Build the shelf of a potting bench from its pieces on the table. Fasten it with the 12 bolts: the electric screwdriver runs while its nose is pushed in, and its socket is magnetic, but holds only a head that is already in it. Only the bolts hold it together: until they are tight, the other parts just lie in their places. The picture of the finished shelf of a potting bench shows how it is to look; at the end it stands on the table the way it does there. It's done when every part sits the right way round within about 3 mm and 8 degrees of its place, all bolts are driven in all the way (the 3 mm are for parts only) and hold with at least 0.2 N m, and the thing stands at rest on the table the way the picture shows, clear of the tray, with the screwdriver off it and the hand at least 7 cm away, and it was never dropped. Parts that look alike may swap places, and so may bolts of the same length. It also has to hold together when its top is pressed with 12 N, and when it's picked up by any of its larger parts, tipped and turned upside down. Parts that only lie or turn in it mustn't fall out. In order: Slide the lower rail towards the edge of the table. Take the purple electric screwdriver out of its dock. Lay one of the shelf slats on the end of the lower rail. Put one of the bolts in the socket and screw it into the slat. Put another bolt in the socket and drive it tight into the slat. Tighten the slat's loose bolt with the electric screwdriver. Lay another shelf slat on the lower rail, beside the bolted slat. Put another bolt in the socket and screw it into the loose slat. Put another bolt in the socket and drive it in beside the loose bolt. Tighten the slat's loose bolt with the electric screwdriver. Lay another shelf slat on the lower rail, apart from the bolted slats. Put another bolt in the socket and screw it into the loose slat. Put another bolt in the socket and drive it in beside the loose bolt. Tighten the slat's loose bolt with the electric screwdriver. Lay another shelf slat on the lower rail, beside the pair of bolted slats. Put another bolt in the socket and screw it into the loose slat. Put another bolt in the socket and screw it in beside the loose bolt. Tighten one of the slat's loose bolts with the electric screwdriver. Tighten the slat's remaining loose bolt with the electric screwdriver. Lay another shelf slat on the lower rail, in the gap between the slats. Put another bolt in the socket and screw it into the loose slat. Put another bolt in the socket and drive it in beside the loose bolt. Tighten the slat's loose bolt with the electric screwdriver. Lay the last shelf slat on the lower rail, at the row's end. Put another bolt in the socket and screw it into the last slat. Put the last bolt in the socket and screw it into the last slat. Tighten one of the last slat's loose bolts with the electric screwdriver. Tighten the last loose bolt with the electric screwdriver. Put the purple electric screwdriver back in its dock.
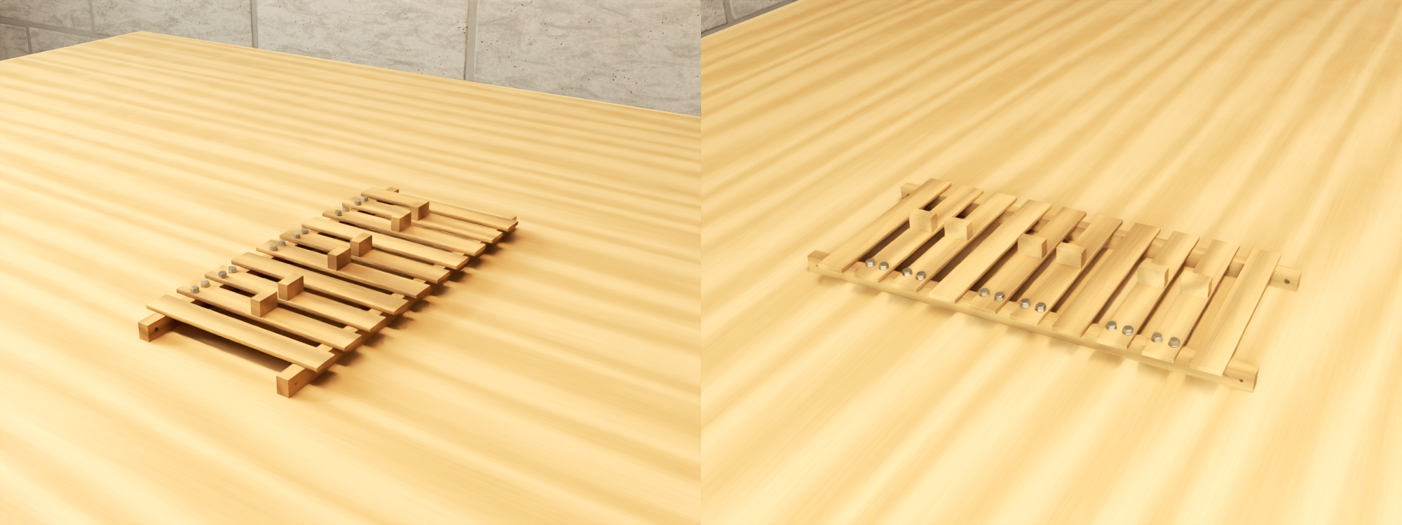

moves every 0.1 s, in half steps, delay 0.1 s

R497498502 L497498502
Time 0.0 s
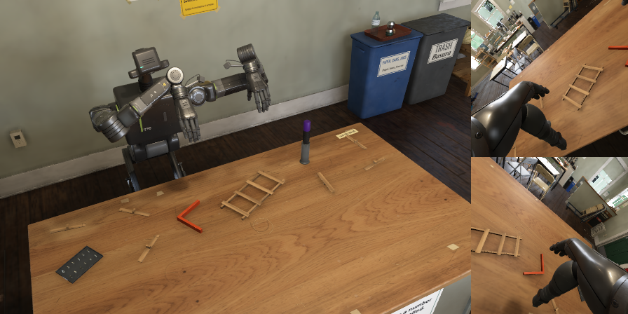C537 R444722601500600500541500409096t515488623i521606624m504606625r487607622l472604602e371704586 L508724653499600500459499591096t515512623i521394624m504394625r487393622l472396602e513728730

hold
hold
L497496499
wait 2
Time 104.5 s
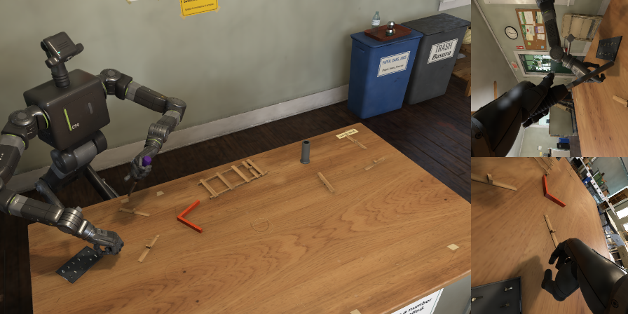C537 R366797506501599484595504532004t518533606i518560607m506544574r491540566l479539559e272727524 L402741544530556423576534555000t563403579i521462585m505469574r489472567l471455575e416736669

R472502417464490482500
R473502426465492483500
R478502441471494487500e480504502
R481500460481496490500 Lm500499495
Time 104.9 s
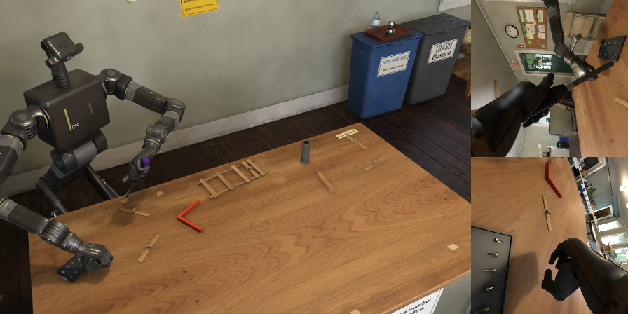C537 R361797488515591463593500538004t518533606i518560607m506544574r491540566l479539559e266729525 L402741543530556423576535555000t563403579i521462585m505470573r489472567l471455575e415736668

R491498480
R496498493495500499500 L500496504
hold
hold
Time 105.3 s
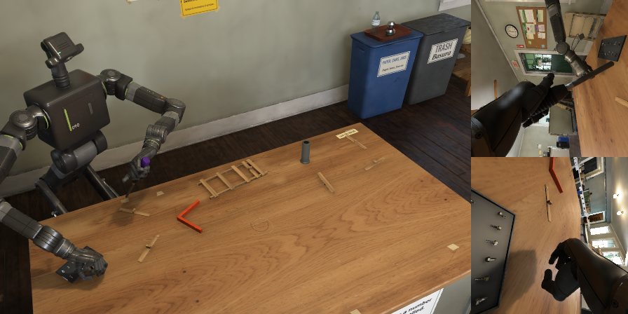C537 R359797482520587455592499539004t518533606i518560607m506544574r491540566l479539559e264729526 L402741543530556423576535555000t563403579i521462585m505470573r489472567l471455575e415736668

hold
hold
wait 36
R498496504501498502500
R491496508504496502500
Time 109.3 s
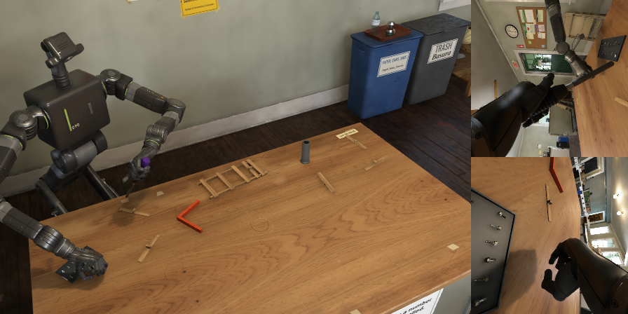C537 R359798482520587455592500539004t518533606i518560607m506544574r491540566l479539559e264729526 L402741543530556423576535555000t563403579i521462585m505470573r489472567l471455575e415736668

R482496513507490505500
R469500523514482508500
R460502530520474511500
R454502536523470512500
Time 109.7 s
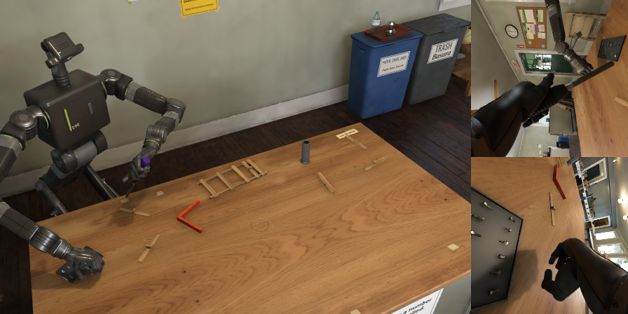C537 R355798485520591462588501547004t518533606i518560607m506544574r491540566l479539559e262729526 L402741543530556423576535555000t563403579i521462585m505470573r489472567l471455575e415736668

R454502536524470514500
R452504537524470514500
R454502536525470515500
R451502535525470515500
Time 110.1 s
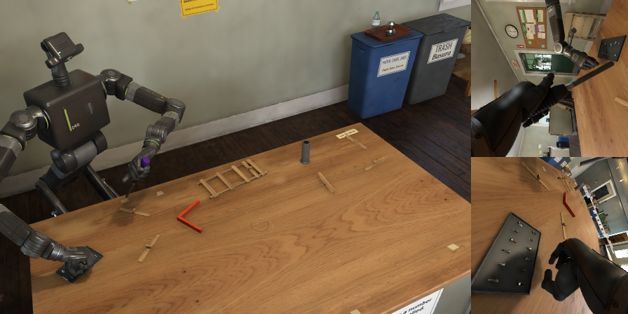C537 R346799492517597481577499564004t518533606i518560607m506544574r491540566l479539559e261730526 L402741543530556423576535555000t563403579i521462585m505470573r489472567l471455575e415736668

R452502533524470514500
R454504532522470515500
R456504532522472515500e526502497
R467502526518478511500
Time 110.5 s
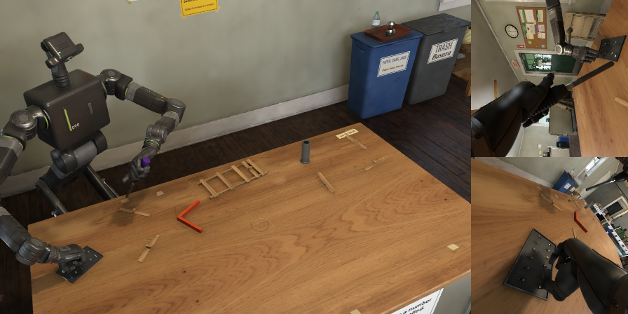C537 R336801499510600500562494578004t518533606i518560607m506544574r491540566l479539559e264731526 L402741543530556423576535555000t563403579i521462585m505470573r489472567l471455575e415736668

R477500520511486507500
R488498511505492504500
R494496506
R499496503501500502500
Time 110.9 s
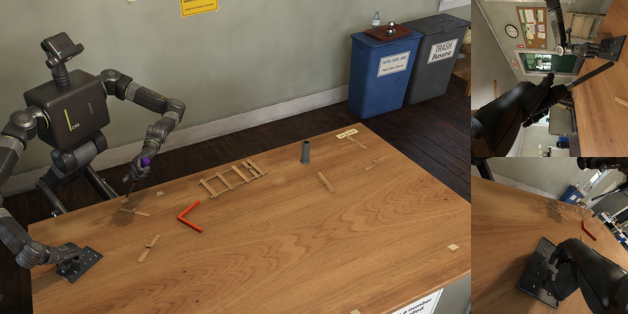C537 R332801502505600508555491583004t518533606i518560607m506544574r491540566l479539559e266731526 L402741543530556423576535555000t563403579i521462585m505470573r489472567l471455575e415736668

R499496503
hold
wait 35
R495502503
R487508501
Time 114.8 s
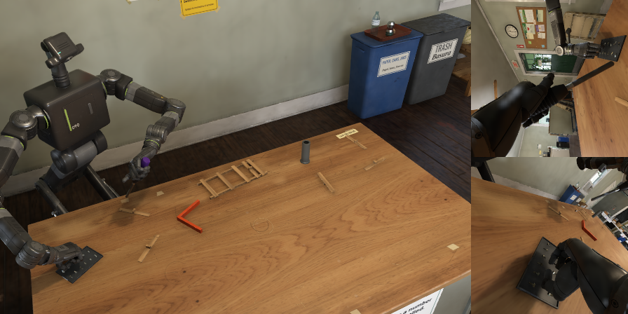C537 R332801502504600508555491583004t518533606i518560607m506544574r491540566l479539559e266731526 L402741543530556423576535555000t563403579i521462585m505470573r489472567l471455575e415736668

R479512500
R475512501
R478514501
R486514504
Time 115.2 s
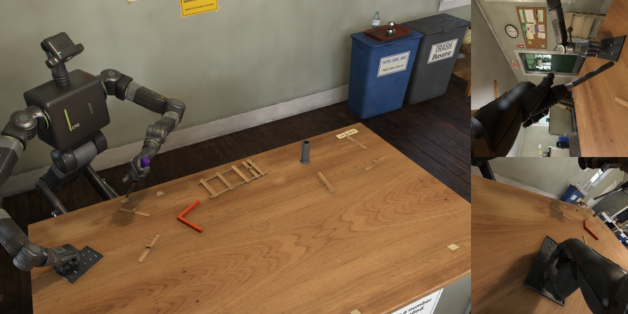C537 R329804502505600508555491583004t518533606i518560607m506544574r491540566l479539559e264731526 L402741543530556423576535555000t563403579i521462585m505470573r489472567l471455575e415736668

R493512504
R498510504
R498506504
hold
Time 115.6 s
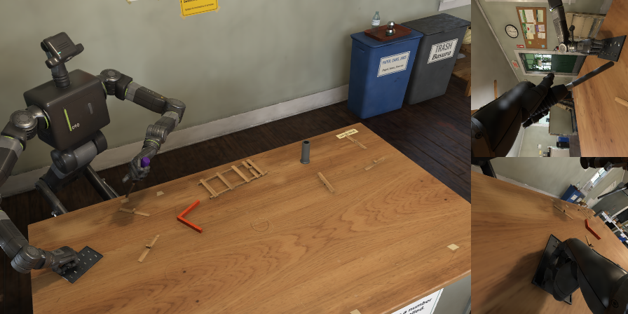C537 R327806502505600508555491583003t518534606i518560607m506544574r491540566l479539559e264732527 L402741543530556423576535555000t563403579i521462585m505470573r489472567l471455575e415736668

hold
hold
Rt500503501i500496501
hold
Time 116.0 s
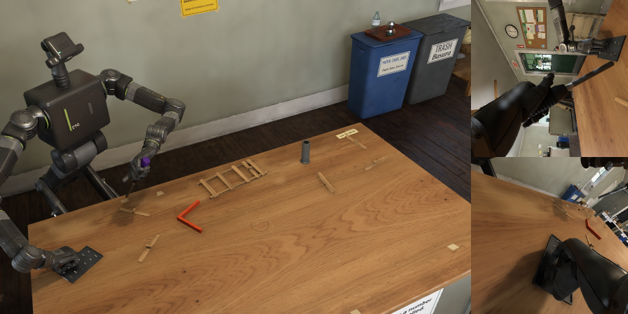C537 R327806502505600508555491583002t518535606i518560607m506544574r491540566l479539559e264732527 L402741543530556423576535555000t563403579i521462585m505470573r489472567l471455575e415736668

Ri500495500
Rt499501501i500494500
Rt499501500i501494499
hold
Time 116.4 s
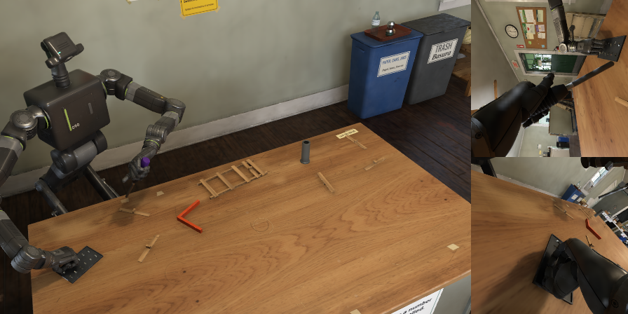C537 R326806502504600508555491583000t518539606i519556608m506544574r491540566l479539559e264732527 L402741543530556423576535555000t563403579i521462585m505470573r489472567l471455575e415736668

Rt499503500
Rt500501499i500497498
Rt500502498m500500499r500500499l500500499
Rt501503498i501496498m500500498r500501498l500500498
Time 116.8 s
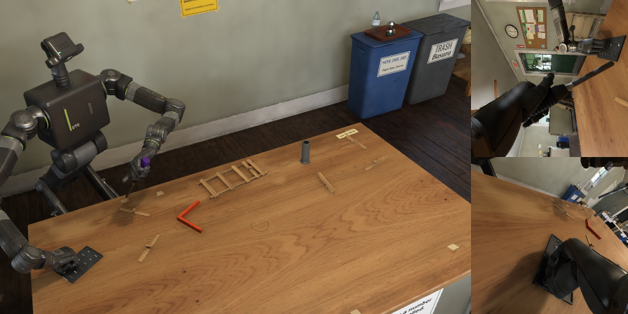C537 R326806502505600508555491583000t518540606i519553608m506544574r491540566l479539559e264732527 L402741543530556423576535555000t563403579i521462585m505470573r489472567l471455575e415736668

Ri501495498m500500497
Rt501504499m500500497r499500498l500501498
Rt501505498i501495497r499500498l500501498
Rt501506497i501494497m500500498r500500498
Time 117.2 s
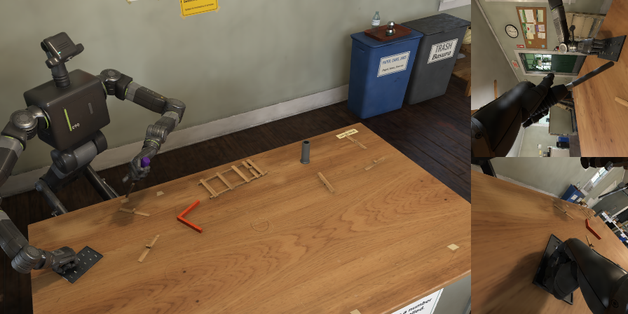C537 R327807502505600508555491583000t518539606i519552608m506544571r490541564l479539557e264732527 L402741543530556423576535555000t563403579i521462585m505470573r489472567l471455575e415736668

R499496503i501494496r500501498
R499486503t501507496i501493496m500500498l500500499
R499478503t501508496r500501498
R499470503i501492495l501500499
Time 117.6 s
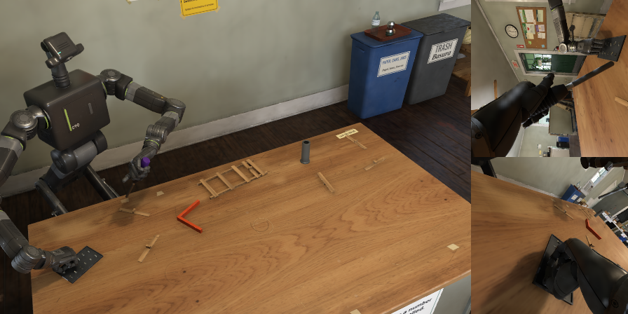C537 R327806502504600508555491583000t518539606i520552608m506544569r490541561l478540556e264732527 L402741543530556423576535555000t563403579i521462585m505470573r489472567l471455575e415736668

R499470503t501509495m500500499l501500499
R499472503t501510494i501491494r500500499
R499480503i499491494m500500499l500500499
Rt502511493r500500499
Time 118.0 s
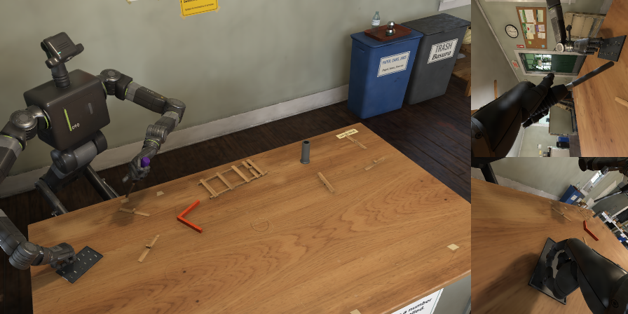C537 R326801502504600508555491583000t518539606i522551608m506544567r490542560l479540554e262730526 L402741543530556423576535555000t563403579i521462585m505470573r489472567l471455575e415736668

Rt502512493i502490493m500501499l500501499
Ri502489492m500501499r500501499
Rt503513492m500501498l500501499
Ri502488491r500501499
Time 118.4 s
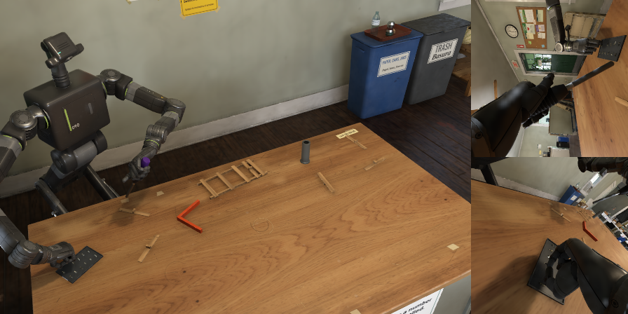C537 R326800502504600508555491583000t518539606i520552608m506544566r490542559l478541553e261730526 L402741543530556423576535555000t563403579i521462585m505470573r489472567l471455575e415736668

Rt502514491l500500499
Ri502487490r499500499
Rt503515490i503486490m500500499r499500499l500500499
Rr500500499
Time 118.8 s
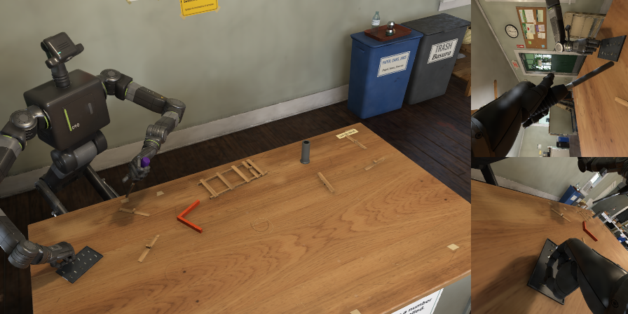C537 R326800502504600508555491583000t517539606i519552608m506545565r490543558l478541552e261730526 L402741543530556423576535555000t563403579i521462585m505470573r489472567l471455575e415736668

Rt503516489i503485489m500500499r500500499
Rm500500499l500500499
Rr500501499
hold
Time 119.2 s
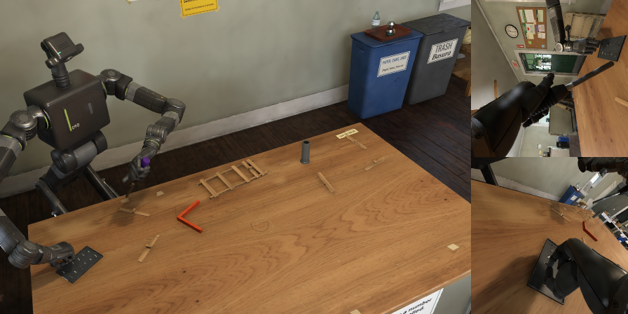C537 R326800502504600508555491583000t518539606i519552608m506545564r490542557l478541552e261730526 L402741543530556423576535555000t563403579i521462585m505470573r489472567l471455575e415736668

hold
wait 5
R500488504
R501474506
R515464521498496492500
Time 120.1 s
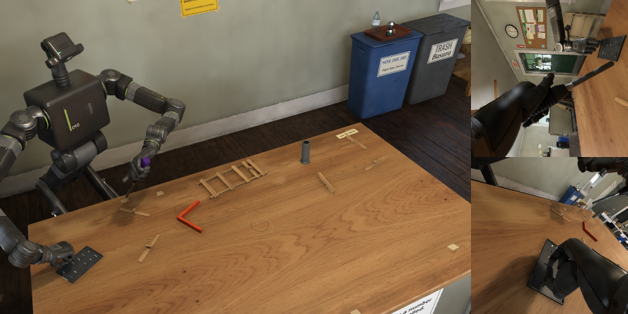C537 R326799502504600508555491583000t518539606i519552608m506545563r490543556l478541551e261730526 L402741543530556423576535555000t563403579i521462585m505470573r489472567l471455575e415736668

R532464544494490482500
R552470565491484473500e478488501
R559472574491480468500
R562474579490478467500
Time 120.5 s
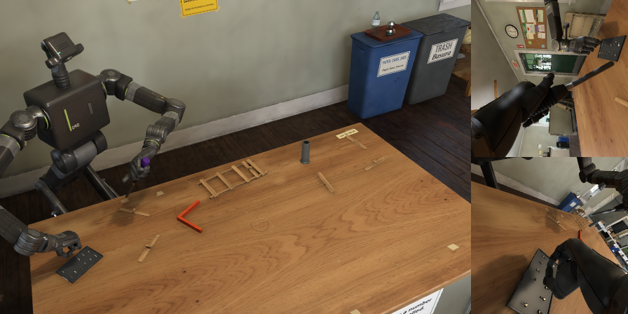C537 R334793511517598505547488587000t518539606i519552608m506545563r490543556l478541551e257727526 L402741543530556423576535555000t563403579i521462585m505470573r489472567l471455575e415736668

R562476579492478466500
R561474578492478466500
R559472574492480466500
R557470571490480467500e505506501
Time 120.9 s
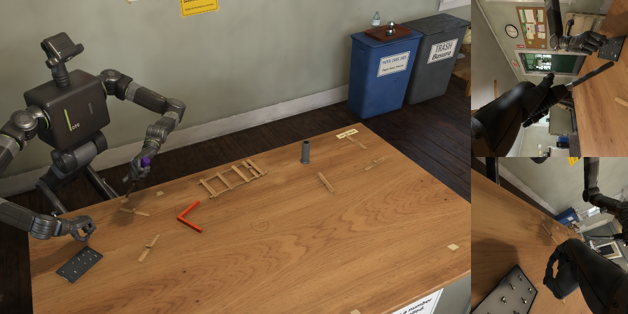C537 R347788526538593503531485594000t518539606i519552608m506545563r490543556l478541551e255728527 L402741543530556423576535555000t563403579i521462585m505470573r489472567l471455575e415736668

R557472571489478465500
R557472571490478467500
R555472575492478466500
R556472576492480466500e522518499
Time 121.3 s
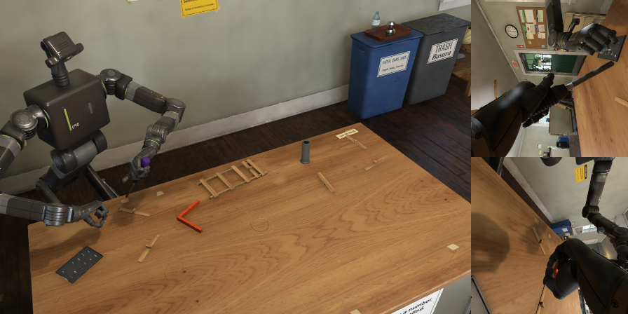C537 R360782540557582504513486598000t518539606i519552608m506545563r490543556l478541551e257730527 L402741543530556423576535555000t563403579i521462585m505470573r489472567l471455575e415736668

R559474577490480467500
R554478566491482473500 L495500503
R542482548495488480500 L490508503499500503500
R524490530497492488500 L484518505
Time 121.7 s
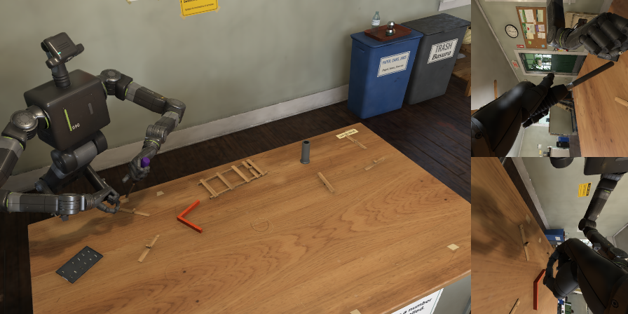C537 R371778553572569508498491600000t518539606i519551608m506545563r490543556l478541551e263734527 L402741543530556423576535555000t563403579i521462585m505470573r489472567l471455575e415736668

R510494513t503516489 L481522504499498503500
L486514504499498503500
hold
R499498503
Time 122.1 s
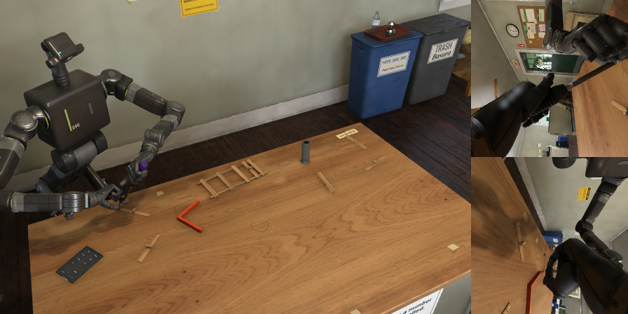C537 R373777555575566509495492600000t518539606i519551608m506545563r490543556l478541551e265736527 L399745543530556423575537556000t563403579i521462585m505470573r489472567l471455575e414740668

hold
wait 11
Rt504516489
hold
hold
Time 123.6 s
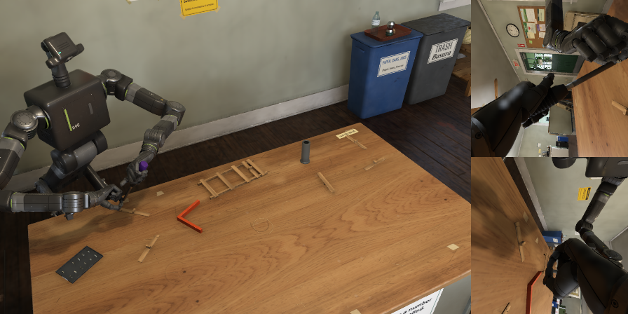C537 R373777555575566509496492600000t518539606i519551608m506545563r490543556l478541551e265736527 L399745543530556423575537556000t563403579i521462585m505470573r489472567l471455575e414740668

hold
L498500504
L498506504i500501496
L496512505
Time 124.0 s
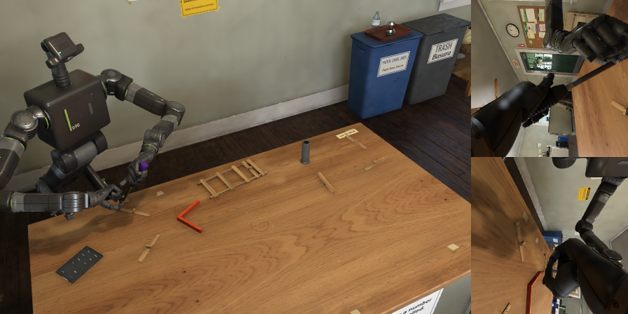C537 R373777555575566509496492600000t519539606i519551608m506545563r490543556l478541551e265736527 L399746543530556423575537556000t563403579i521462585m505470573r489472567l471455575e414740668

R499496503 L497510502
L497504502m500499496
hold
hold
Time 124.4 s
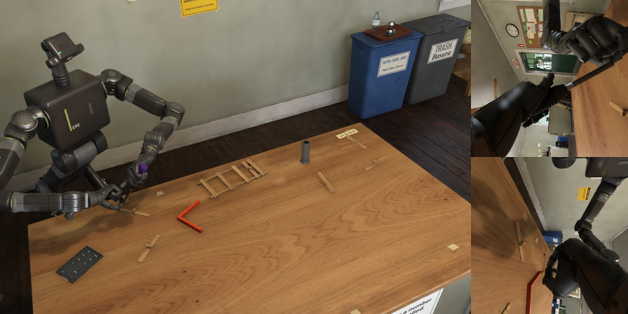C537 R373777555574566509496492600000t519539606i519551608m506545563r490543556l478541551e265736527 L398748543530556423575537556000t563403579i521462585m505470573r489472566l471455575e413741668

Lr500499497
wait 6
L499498503
hold
hold
hold
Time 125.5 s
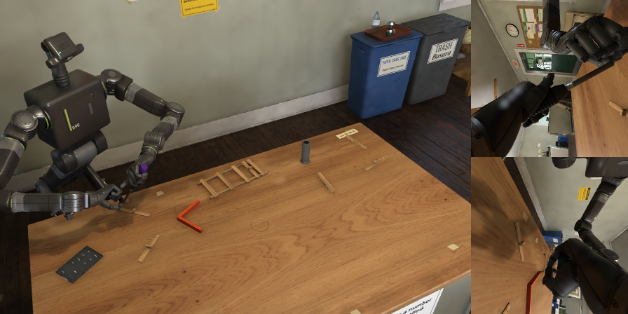C537 R373777555575566509496492600000t519539606i519551608m506545563r490543556l478541551e265736527 L398748543530556423575537556000t563403579i521462585m505470573r490472567l471455575e413741668

hold
hold
hold
L498498504
hold
Rt502516489
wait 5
L499496505
hold
L498496504
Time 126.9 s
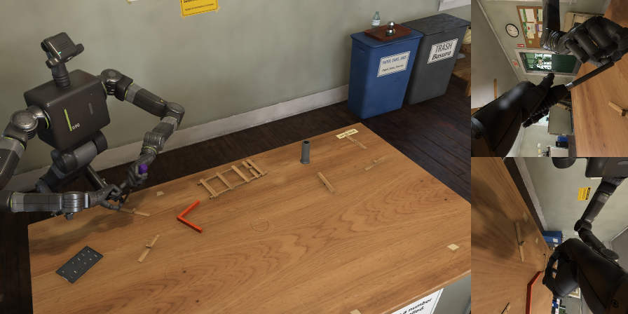C537 R373777555575566509496492600000t519539606i519551608m506545563r490543556l478541551e265736527 L398748543530556423575537556000t563403579i521462585m505470573r490472567l471455575e413741668

L497496499
L495496496
L497498495
L499498498
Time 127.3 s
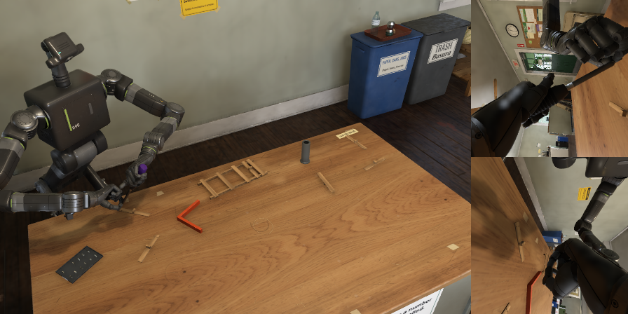C537 R373777555575566509496492600000t519539606i519551608m506545563r490543556l478541551e265736527 L398748542530556423575537556000t563403579i521462585m505470573r490472567l471455575e413742668

L501498502
L501498506
L502496508
L501496509
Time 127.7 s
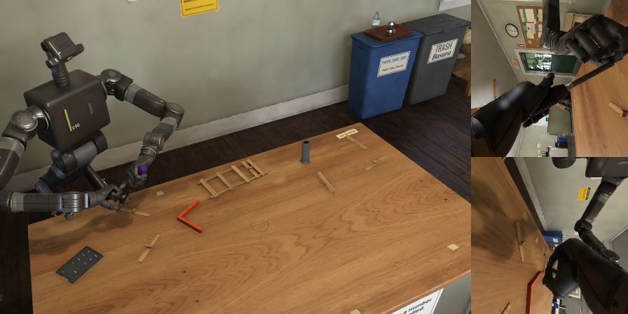C537 R373777555575566509496492600000t519539606i519551608m506545563r490543556l478541551e265736527 L398749542529557423575537556000t563403579i521462585m505470573r490472567l471455575e413741667

L498494508
hold
L498494504
L499496498500500500500
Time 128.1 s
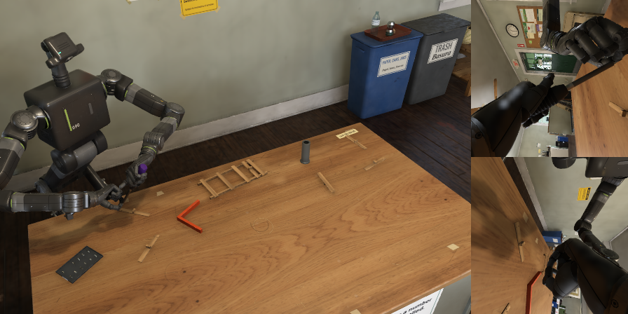C537 R373777555574566509495492600000t519539606i519551608m506545563r490543556l478541551e265736527 L398748543530556423574537556000t563403579i521462585m505470573r490472567l471455575e413742668

L498496497
L501498497
hold
L502498503
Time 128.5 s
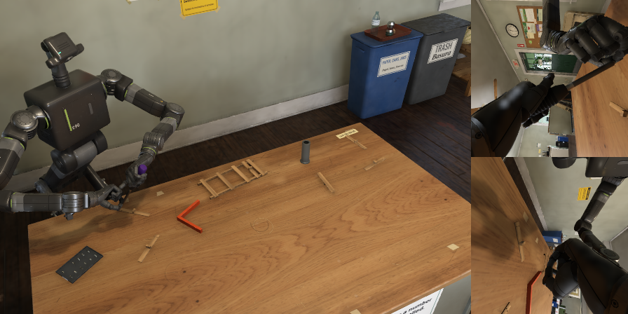C537 R373777555575566509496492600000t519539606i519551608m506545563r490543556l478541551e265736527 L398748542530556423575537556000t563403579i521462585m505470573r490472567l471455575e413742667

L501498506
L502498508
L500496507
L500494507
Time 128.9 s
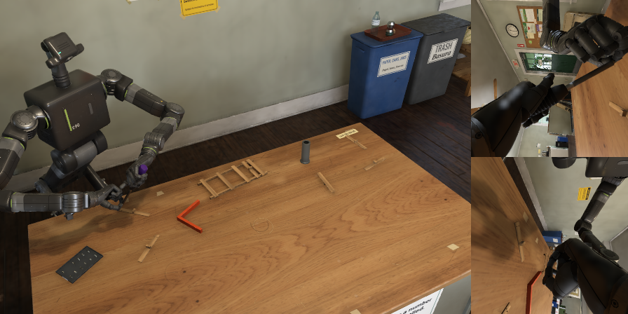C537 R373777555574566509495492600000t519539606i519551608m506545563r490543556l478541551e265736527 L398749542530556423575537556000t563403579i521462585m505470573r490472567l471455575e413742668

L497494506
L498494504
L496496500
hold
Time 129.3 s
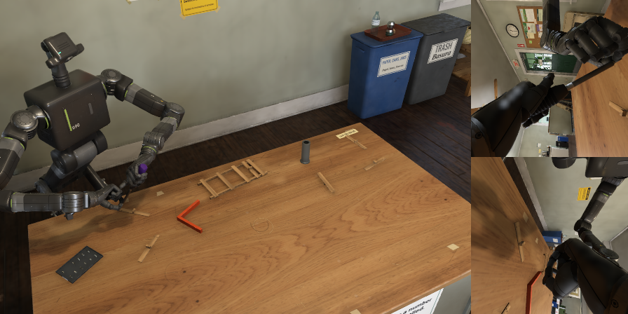C537 R373777555575566509495492600000t519539606i519551608m506545563r490543556l478541551e265736527 L398748543530556423575537556000t563403579i521462585m505470573r490472567l471455575e413742668

hold
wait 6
L499496505
L501496509
L502498511
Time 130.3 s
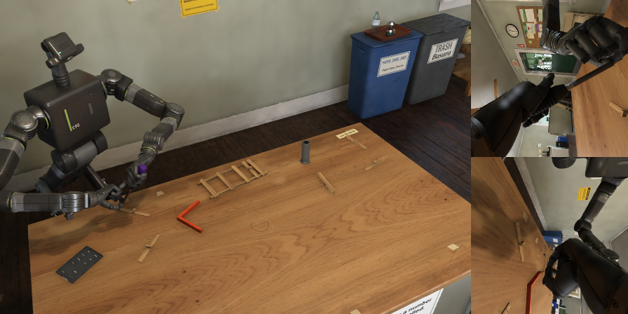C537 R373777555575566509496492600000t519539606i519551608m506545563r490543556l478541551e265736527 L397748542530556423575537556000t563403579i521462585m505470573r490472567l471455575e413742668

L504500507
L503502501
L501500497
L498498497
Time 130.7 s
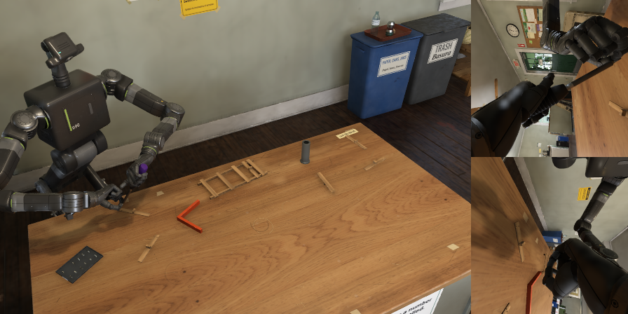C537 R373777555574566509496492600000t519539606i519551608m506545563r490543556l478541551e265736527 L398749543530556423574537556000t563403579i521462585m505470573r490472567l471455575e413742668

L496494498
L494494501
L494494506
L495496507
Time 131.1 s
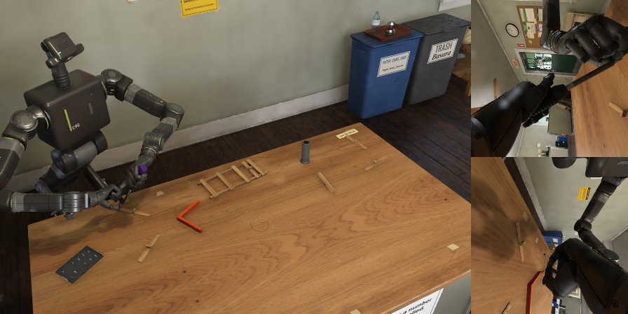C537 R373777555575566509496492600000t519539606i519551608m506545563r490543556l478541551e265736527 L398749542530557423574537556000t563403579i521462585m505470573r490472567l471455575e413742667

L498496508
L500498507
L501498506
L502500503
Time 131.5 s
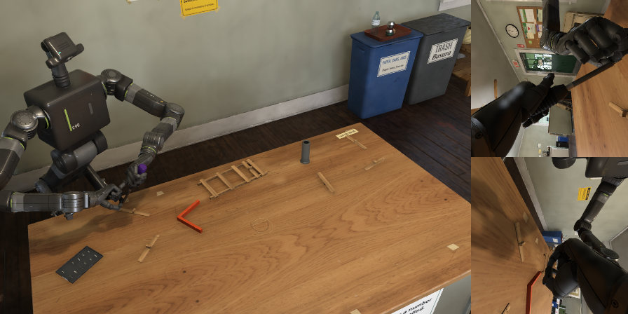C537 R373777555575566509495492600000t519539606i519551608m506545563r490543556l478541551e265736527 L397748543530556423575537556000t563403579i521462585m505470573r490472567l471455575e413742668

L502498499
L501498497
L498496497
hold
